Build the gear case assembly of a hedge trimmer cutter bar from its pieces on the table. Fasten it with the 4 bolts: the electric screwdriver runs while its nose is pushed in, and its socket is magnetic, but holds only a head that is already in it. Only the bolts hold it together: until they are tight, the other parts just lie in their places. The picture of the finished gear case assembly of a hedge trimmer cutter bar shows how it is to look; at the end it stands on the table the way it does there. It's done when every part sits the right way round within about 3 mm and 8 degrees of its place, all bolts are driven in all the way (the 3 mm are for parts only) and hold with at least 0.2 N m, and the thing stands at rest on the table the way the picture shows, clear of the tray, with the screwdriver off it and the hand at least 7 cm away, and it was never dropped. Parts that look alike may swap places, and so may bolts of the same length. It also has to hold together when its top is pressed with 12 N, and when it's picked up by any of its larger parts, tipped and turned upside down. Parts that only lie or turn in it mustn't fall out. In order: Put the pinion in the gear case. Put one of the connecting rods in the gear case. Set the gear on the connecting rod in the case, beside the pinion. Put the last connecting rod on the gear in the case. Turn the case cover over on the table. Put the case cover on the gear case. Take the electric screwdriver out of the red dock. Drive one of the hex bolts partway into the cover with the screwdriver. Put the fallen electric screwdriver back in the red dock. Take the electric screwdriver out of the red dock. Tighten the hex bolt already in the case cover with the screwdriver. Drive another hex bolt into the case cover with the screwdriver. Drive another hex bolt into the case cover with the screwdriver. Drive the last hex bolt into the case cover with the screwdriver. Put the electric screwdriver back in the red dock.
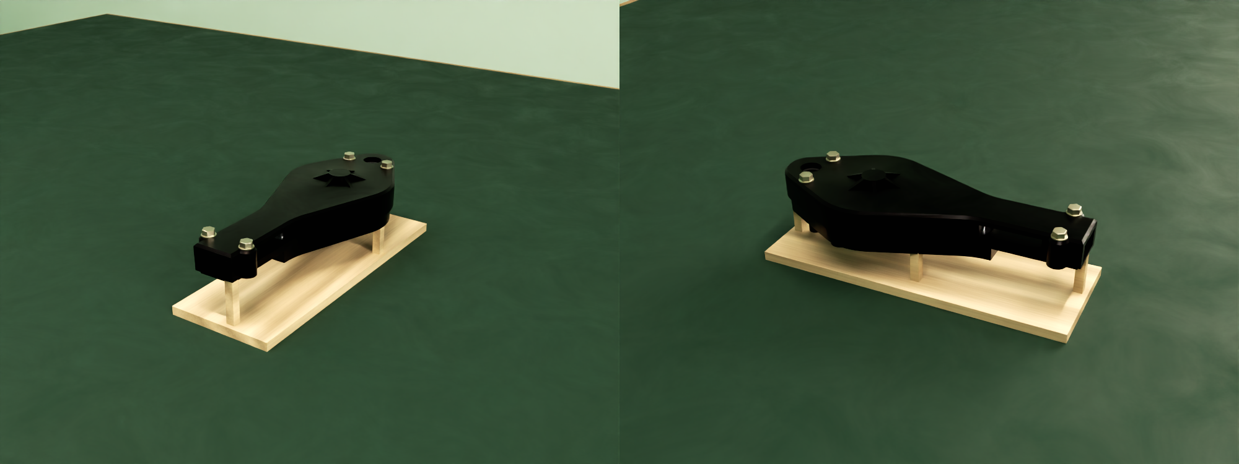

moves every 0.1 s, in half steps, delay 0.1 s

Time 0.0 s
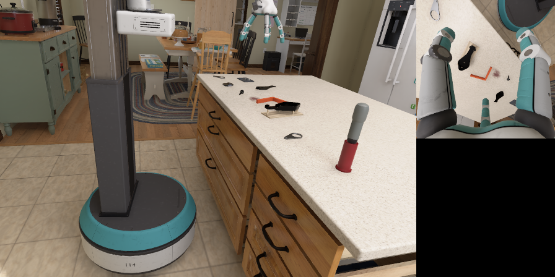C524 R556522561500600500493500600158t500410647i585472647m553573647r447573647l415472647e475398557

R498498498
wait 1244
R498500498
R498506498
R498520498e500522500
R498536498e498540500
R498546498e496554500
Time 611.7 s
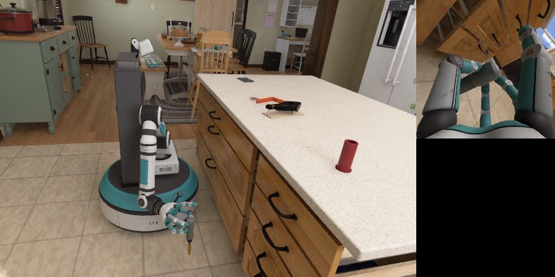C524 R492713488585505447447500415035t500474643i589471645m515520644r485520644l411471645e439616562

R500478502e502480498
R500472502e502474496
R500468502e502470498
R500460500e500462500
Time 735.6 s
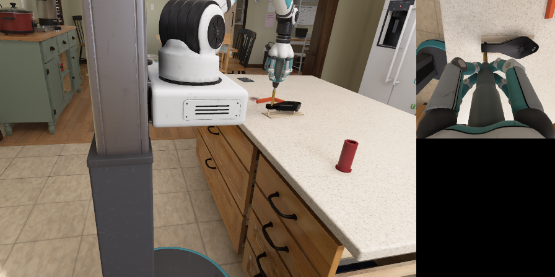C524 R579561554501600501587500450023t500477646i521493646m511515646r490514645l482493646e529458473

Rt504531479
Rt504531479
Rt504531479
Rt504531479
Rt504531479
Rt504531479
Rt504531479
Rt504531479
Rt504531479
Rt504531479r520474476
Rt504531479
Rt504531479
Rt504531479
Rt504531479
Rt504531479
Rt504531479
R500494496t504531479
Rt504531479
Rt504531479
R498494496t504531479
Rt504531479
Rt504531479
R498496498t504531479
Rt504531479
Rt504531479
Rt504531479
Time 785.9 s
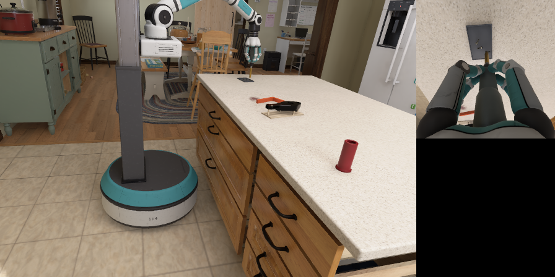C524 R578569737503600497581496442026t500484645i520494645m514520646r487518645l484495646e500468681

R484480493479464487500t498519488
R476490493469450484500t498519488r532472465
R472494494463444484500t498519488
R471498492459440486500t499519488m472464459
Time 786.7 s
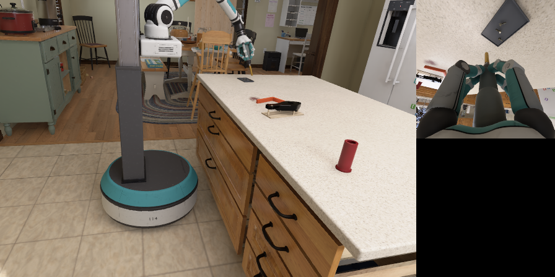C524 R569567733539585464591470529026t500484645i520494645m514520646r487518645l484495646e486461690

R469496490450436493500t499519488
R469496490450436495500t499519488
R469498488450438495500t499519488
R471498486450440497500t499519488
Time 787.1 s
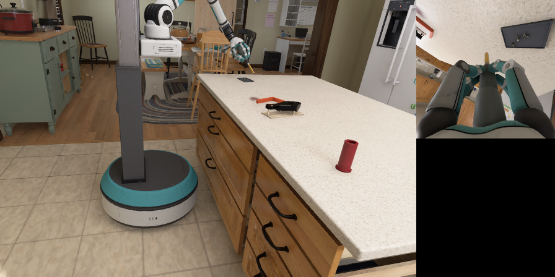C524 R563567731562567459564487576026t500484645i520494645m514520646r487518645l484495646e479458693

R471498488448442497500t499519488
R473500487448442499500t499519487
R475500489450444499500t499519487
R475498487452446499500t499519487
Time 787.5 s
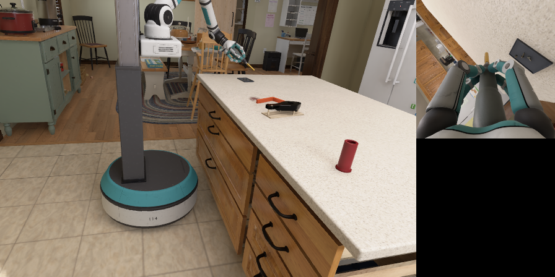C524 R559567729579552468525521595026t500484645i520495645m514520646r487518645l484495646e474455694

R473498487452448499500t499519488
R475496487452448499500t499519488
R477496485454448499500t499519488
R477498485454450499500t499519488
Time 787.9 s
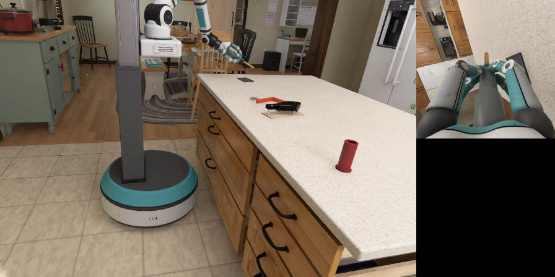C524 R554566727590542485488555583026t500484645i520495645m514520646r487518645l484495646e472452692

R477500485454450499500t499519488
R477500485456450498500t499519488
R475496483458450496500t499519488
R475496483458450496500t499519488
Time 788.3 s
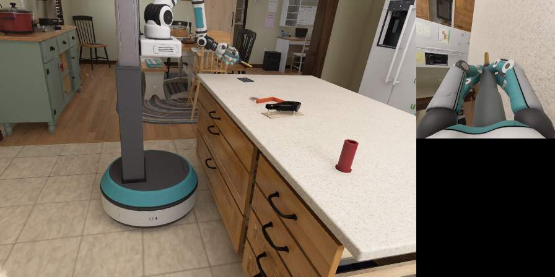C524 R549567725592539507463579550026t500484645i520495645m514520646r487518645l484495646e471448688

R475498483458450494500t499519488
R475504483460450494500t499519488
R473512483462450492500t499519488
R477536485470460494500t499519488
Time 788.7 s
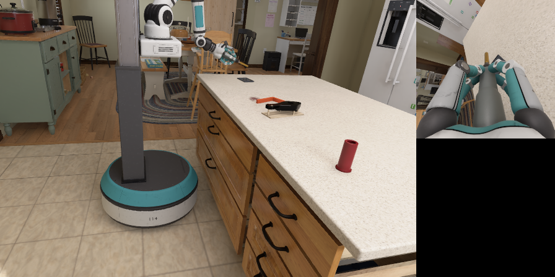C524 R543568722587540529456590507026t500484645i520495645m514520645r487518645l484495646e473445683

R485568491484476495500t499519488
R496582498494490498500t499519488
R504574500t499519488
R508552502500500500500t499519488
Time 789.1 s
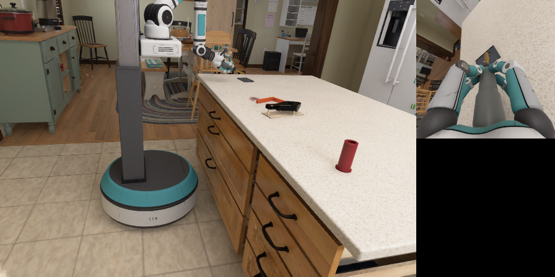C524 R542584722584541535458591495026t500484645i520495645m514520645r487518645l484495646e482457690

R512528501t499519488
R512510501t499519488
Rt499519488
Rt499519488
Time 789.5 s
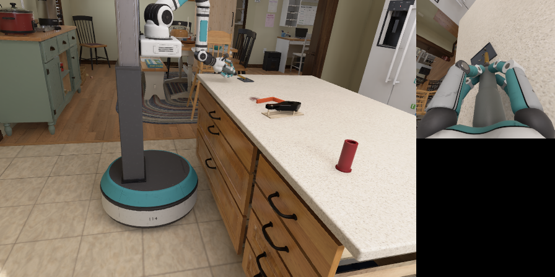C524 R545589723584541535458591495026t500484645i520495645m514520645r487518645l484495646e485462692

Rt499519488
Rt499519488
Rt499519488
Rt499518488
Rt498518488
Rt498518488
Rt498519488l524513483
Rt498518488
Rt498518488
Rt498518488
Rt498518488
Rt498518488
Rt498518488
Rt498518488
Rt498518488
Rt498518488
Rt498518488
Rt498518488
Rt498518488m473463458
Rt498518488
Rt498518488
Rt498518488
Rt498518488
Rt498518488
Rt498518488
Rt498518488
Rt498518488
Rt498518488
Rt498518488
Rt498518488
Rt498518488
Rt498518488
Rt498518488
Rt498518488
Rt498518488
Rt498518488
Rt498518488
Rt498518488
Rt498518488
Rt498518488
Rt498518488
Rt498518488r532472464
Rt498518488
Rt498518488
R502500502t498518488
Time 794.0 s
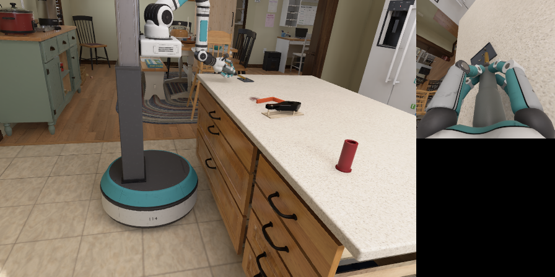C524 R545589723584541535458591495026t500484645i520495645m514520645r488518645l484495646e485462692

R507504510500504498500t498518488
R513506515500506498500t498518488
R517506519500508498500t498518488
R517504515500506498500t498518488
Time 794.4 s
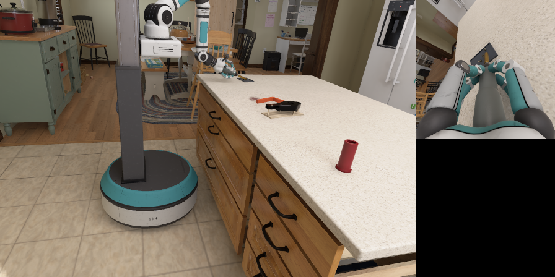C524 R547590725586540532459591496026t500484645i520495645m514520645r488518645l484495646e485465694

R515502509t498518488
Rt499518488
R502496498t499518488
Rt499518488
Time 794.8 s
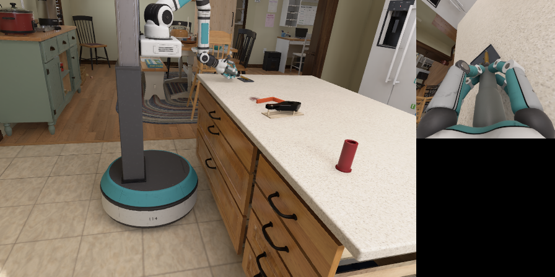C524 R550591727587540531460591496026t500484645i520495645m514520645r488518645l484495646e485466695

Rt499518488
Rt499518488
Rt499518488
R500496498t499518488
R502498498t499518488
R506498500t499518489
R506498502t499518489
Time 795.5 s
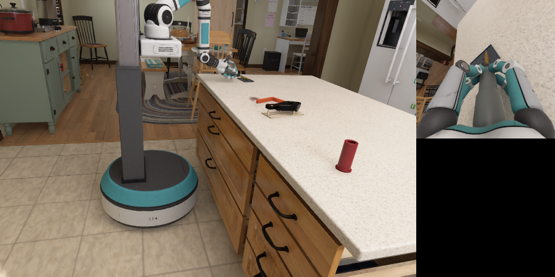C524 R551592728587540531460591496026t500484645i520495645m514520645r488518645l484495646e486466695

R506498502t499518489m472464458
R506498502t499518488
R506500500t499518488
Rt499518489
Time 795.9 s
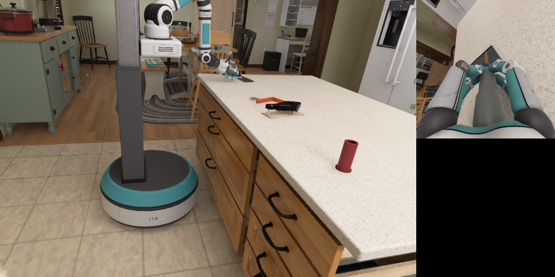C524 R552592728587540531459591496026t500484645i520495645m514520645r487518645l484495646e486467695

R500500498t499518489
R498500500t499518489
R498502498t499518489
R498500498t499518489i463521464
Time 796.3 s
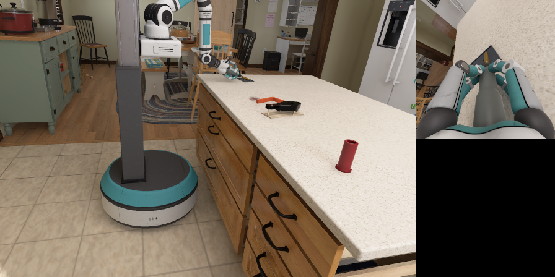C524 R552593728587539531460591496026t500484645i520495645m514520645r487518645l484495646e487468695

Rt499518489
Rt499518489
Rt499518489
Rt499518489
Rt499518489
Rt499518489
Rt499518489
Rt499518489
Rt499518489
Rt499518489
Rt499518489
Rt499518489
Rt499518489
Rt499518489
R500496498t499518489
R504494500t499518489
R506494500t499518489
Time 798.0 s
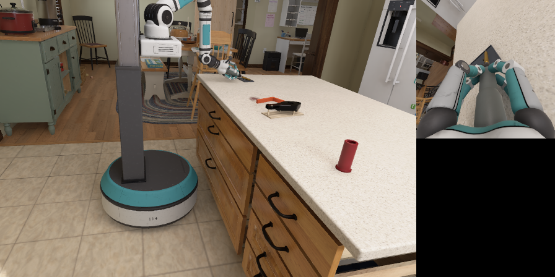C524 R553593729587539531460591496026t500484645i520495645m514520646r487518645l484495646e487468695

R506496500t499518489
R504498500t499518489
R504498500t499518489
R504496498t499518489
R502494498t499518489
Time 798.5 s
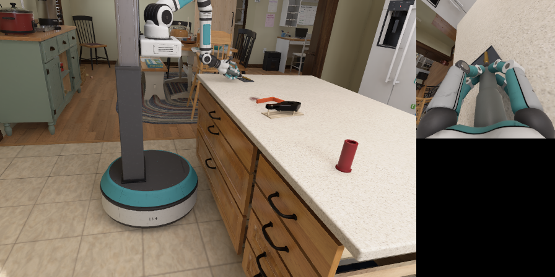C524 R553593729587539531460591496026t500484645i520495645m514520645r487518645l484495646e487468695

R498492496t499518489
R496490496t499518489
R486488493t499518489
R473484489t499518489
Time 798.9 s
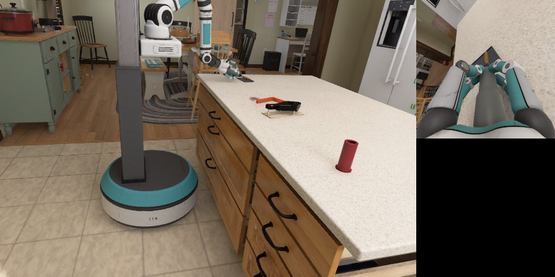C524 R553592728587540531459591496026t500484645i520495645m514520645r487518645l484496646e486466694

R469484488t499518489
R473488489t499518489
R483494491498502500500t499518489
Rt499518489
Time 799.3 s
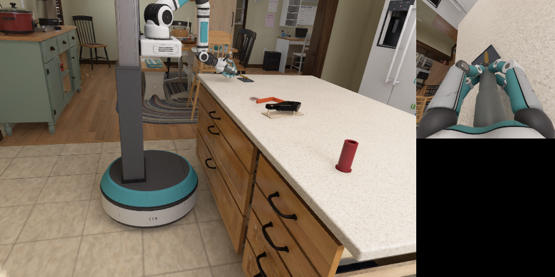C524 R547589726587540531459591496026t500484645i520495645m514520645r487518645l484496646e483464695

R498496498500500500500t499518489
Rt499518489
Rt499518489
Rt499518489
Rt499518489
Rt499518489
Rt499518489
Rt499518489
Rt499518489
Rt499518489
Rt499518489
Rt499518489
Rt499518489
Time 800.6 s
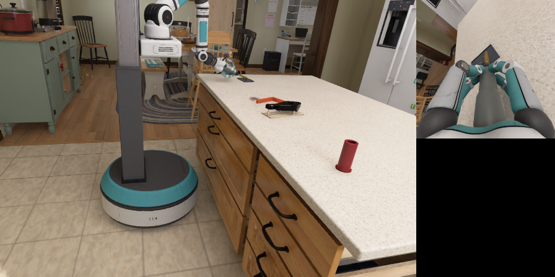C524 R547589726587540530460591496026t500484645i520495645m514520645r487518645l484496646e483464695

Rt499518489
Rt499518489
Rt499518489
Rt499518489
Rt499518489
Rt499518489
Rt499518489
Rt499518489
Rt499518489
Rt499518489
Rt499518489
Rt499518489
Rt499518489
Rt499518489
Rt499518489
Rt499517489
Rt499517489
Rt499518489
Rt499518489i464522465
Rt499518489
Rt499517489
Rt499517489
Rt499517489
Rt499517489
Rt499517489
Rt499517489
Rt499517489
Rt499517489
Rt499517489
Rt499517489
Rt499517489
Rt499517489
Rt499517489
Rt499517489r532471463
Rt499517489
Rt499517489
Rt499517490
Rt499517490
Rt499517489
Rt499517489
Rt499517489
Rt499517489
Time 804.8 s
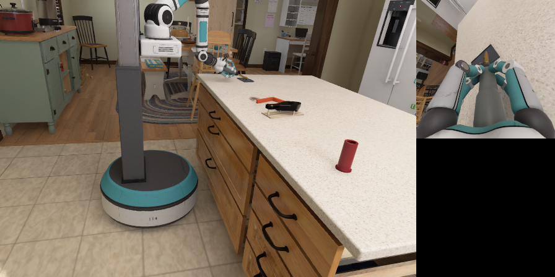C524 R547589726587540530460591496026t500484645i520495645m514520645r487518645l484495646e483464695

Rt499517489
Rt499517489
Rt499517489
Rt499517489
Rt499517489
Rt499517489
Rt499517489
Rt499517489
Rt499517489
Rt499517489
Rt499517489
Rt499517489
Rt499517489
Rt499517489
Rt499517489
Rt499517489
Rt498517489
Rt498517489
Rt498517489
Rt498517489
Rt498517489
Rt498517489
Rt498517489
Rt498517489
Rt498517489
Rt498517489
Rt498517489
Rt498517489
Rt498517490
Rt498517490
Rt498517489
Rt498517489l523513483
Rt498517489
Rt498517489m473463457
Rt498517489
Rt498517490
Rt498517490
Rt498517489
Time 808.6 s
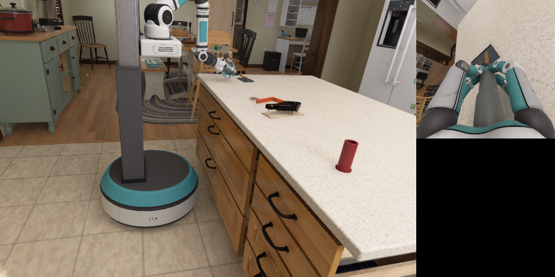C524 R547589726587540530460591496026t500484645i520495645m514520645r487518645l484496646e483464695

Rt498517489
R498496496t498517489
R499494488502508502500t498517489
R503492478506516504500t498517489
R512486465510528503500t498517489
R519482453514536503500t498517489
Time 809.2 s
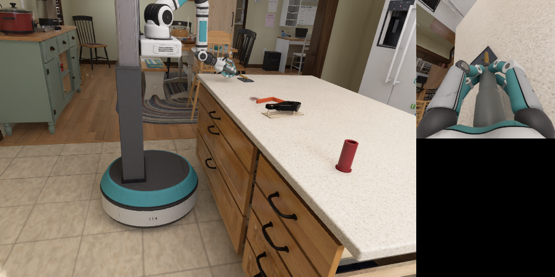C524 R548589723588540524458591502026t500484645i520495645m514520645r487518645l484496646e482462694

R521480449518542503500t498517490
R521480447520544501500t498517490
R519480449520544501500t498517489
R521480447520544501500t498517489
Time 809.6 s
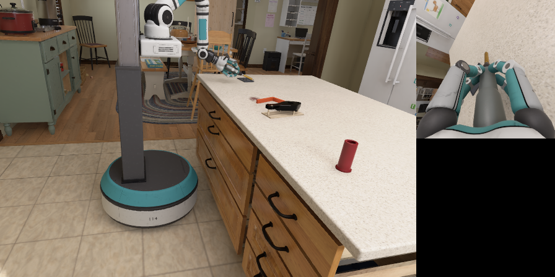C524 R553585711592540501461588527026t500484645i520495645m514520645r488518645l484496646e482460693

R521480447522544499500t498517489
R521482447522546497500t499517489
R521480445524546497500t499517489
R521480443526548497500t499517489
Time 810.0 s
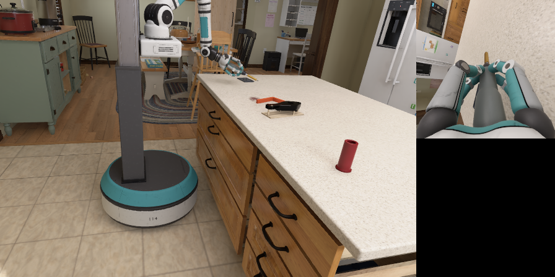C524 R558582699588541477476582553026t500484645i520495645m514520645r488518645l484496646e483458690

R523480443528548494500t499517490
R523482445528548494500t499517490
R521482447528550492500t499517489
R519480449528550490500t499517489
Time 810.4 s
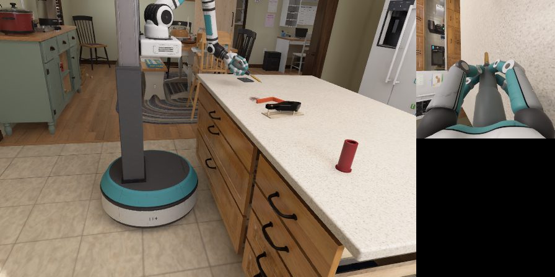C524 R563578687577545456502569573026t500484645i520495645m514520645r488518645l484495646e487456685

R519480447530552490500t499517489
R521482445532554490500t499517489
R525482443532554490500t499517489
R529480442533554488500t499517489
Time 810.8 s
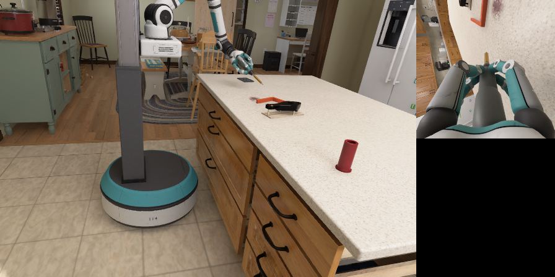C524 R567575675559552439538550578026t500484645i520495645m514520645r488519645l484495646e491454678

R527478440533556486500t499517489m473464458
R525480439535560486500t499518489l524513483
R527480436535562486500t499518489
R530478434535562484500t499518489i463521465
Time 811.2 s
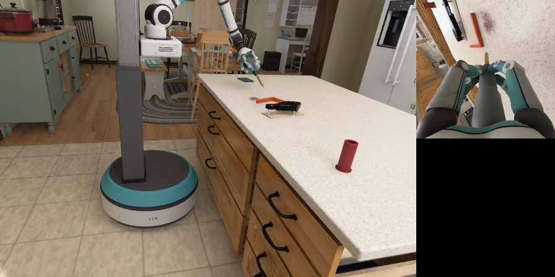C524 R572572662536564432574525563025t500484645i520495645m513520645r488519645l484495646e495452669

R531474436537564484500t499518489l524514482
R529474436537566482500t499518488l524515482
R528474434537566482500t499518489
R528474430537568482500t499518489
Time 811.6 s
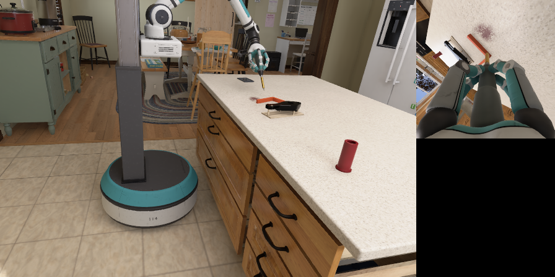C524 R579568648513579440597501523025t500484645i520495645m513519645r488519645l484495646e499450656

R528474428537568482500t499518488
R528476426537568482500t499518488r531470463
R530476428539570482500t499518488m474464459
R530476428539570482500t499519488l524515481
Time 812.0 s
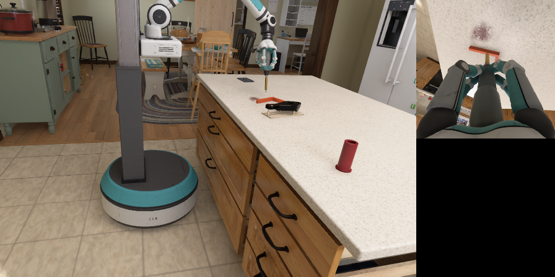C524 R585564633498592462595489469025t500483645i520495645m513519645r488518645l484495646e502449642

R528474424537568484500t499519488i463520465
R526472422537568484500t499519488
R526472422537568484500t499519488r530470463
R524474425537566484500t499519488
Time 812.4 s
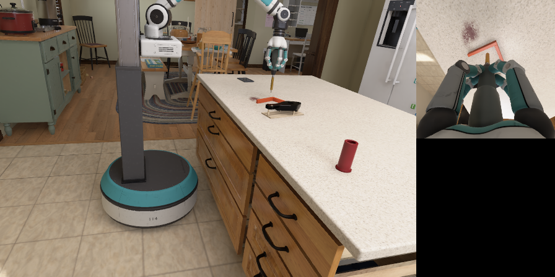C524 R591559618498600492564495423025t500483645i520496645m514519645r489519645l483495646e502449628

R522480429537562486500t499519488m473465460l525515481
R521484437533556488500t499519488i463520466
R516486455526540493500t499519488
R509488473516524497500t499519487l525515480
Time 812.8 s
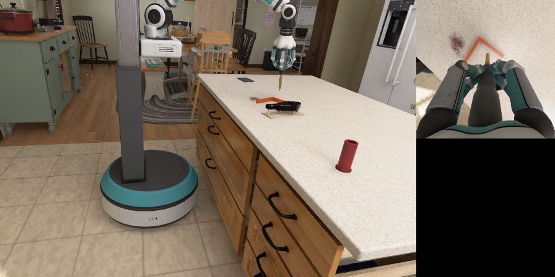C524 R597555604509598517525514404025t500483645i520496645m513519645r489519645l483495646e501451617

R501492490506512498500t499519487r529470464
Rt499520487
Rt499520488
R498498500500498500500t499520488i463519466
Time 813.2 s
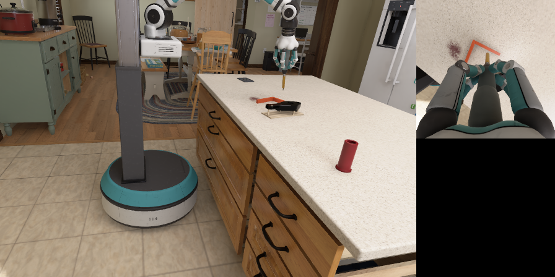C524 R598554602512597520517518403025t500484645i520496645m513519645r489519645l483495646e501451616

R498498500t499520487
Rt499520487m474465461r529469464
Rt499520487l526516480
Rt499520487 B500499500
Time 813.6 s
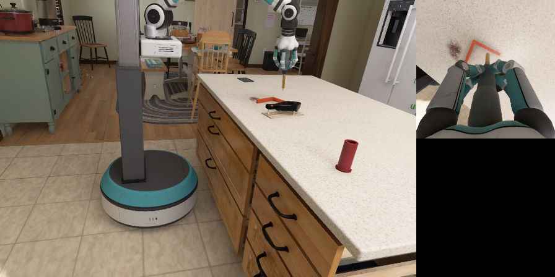C524 R598554602512597521518518403025t500483645i520496645m513519645r489519645l483495646e501451615

Rt499520487l526516479 B500491501
Rt499520487 B499478501
Rt499520486r528469464 B499463502
Rt499520486 B499452503
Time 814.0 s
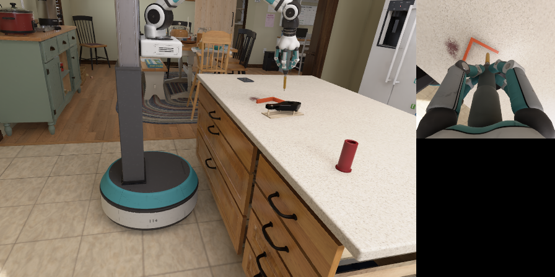C524 R599554595512597520518518403025t500483645i520496645m513519645r489519645l483495646e503451607

Rt499520486 B498446503
Rt499520487 B498447503
Rt499520486 B499454502
Rt499520486 B499465502
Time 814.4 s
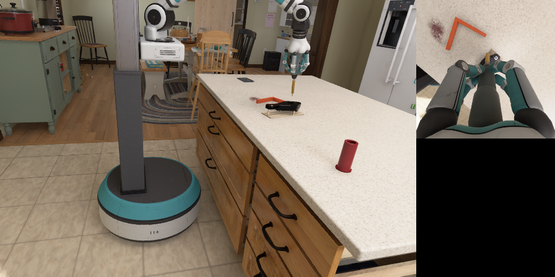C524 R605554573512597521519519404025t500484645i520496645m513519645r488519645l483495646e508451586

Rt499520486l527516478 B499480501
Rt499520486i463518466
Rt499520487m474465462
Rt499521487
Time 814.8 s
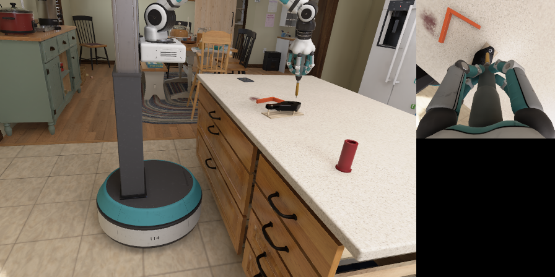C524 R605554569512597521519518404025t500484645i520496645m513519645r488519645l483495646e509451581

Rt499521487
Rt499521486
Rt499521486r527468464
Rt499521486
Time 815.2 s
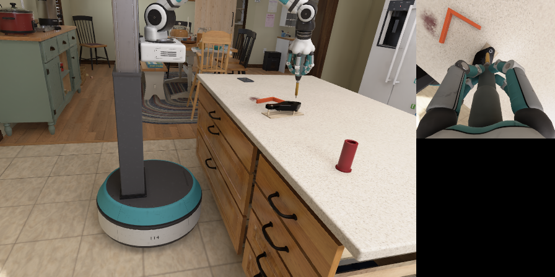C524 R606555569511597521519518404025t500484645i520496645m513519645r488519645l483495646e509451581

Rt499521486
Rt499521486
Rt499521486l527516477
Rt499521486
R498498502t499521486
R500502504t499521486m474465463
